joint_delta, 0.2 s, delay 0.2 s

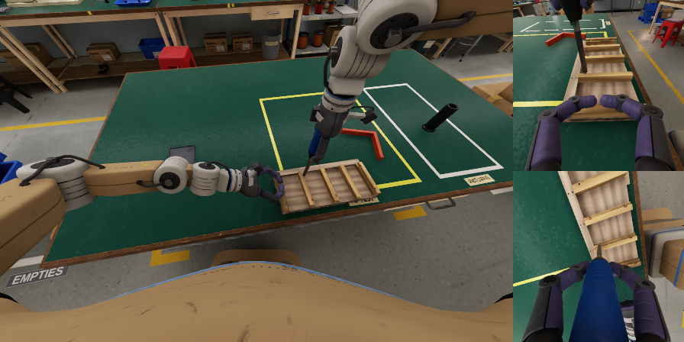R joints 122 16 -113 101 -70 25 4, 395 -157 156, 0 0 -100, -98 18 0, 24, tips 0 -20 146, 0 21 147. L joints 59 26 -93 104 -12 -11 148, 350 -82 50, 16 -89 -42, -98 -18 0, 4, tips 0 10 130, 0 -10 131. Torso joints 420. Base. Head 0 57. Camera 100 0 515, 54 0 -84, 0 -100 0

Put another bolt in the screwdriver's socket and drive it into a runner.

R494500498500503494500485t500527487i500460477 L500500500500500500500499t500500500i500500500
